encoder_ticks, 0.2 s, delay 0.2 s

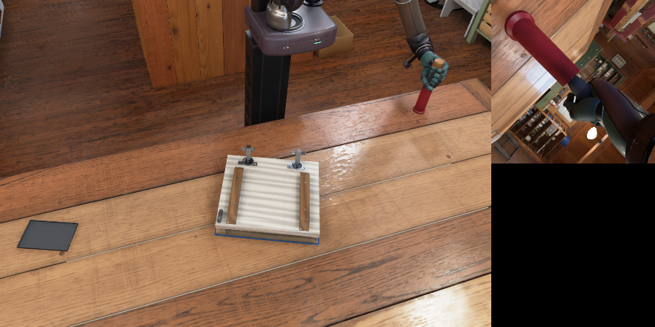R joints -64 72 19 80 78 -90 -133, 390 429 162, 71 -70 -6, 67 70 -27, 0, tips 35 63 103, 20 36 70, 6 35 71, -9 28 71, -21 27 71. Torso joints 746. Base. Camera 1365 -565 1087, -64 21 -74, 30 95 1
1316,2865,2267,2953,2937,1027,536,0,35,63,103,20,36,70,6,35,71,-9,28,71,-21,27,71,746,0,0,2048

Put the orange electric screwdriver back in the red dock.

1316,2871,2268,2950,2936,1030,540,0,34,65,102,21,44,58,4,44,52,-11,43,51,-22,38,45,746,0,0,2048
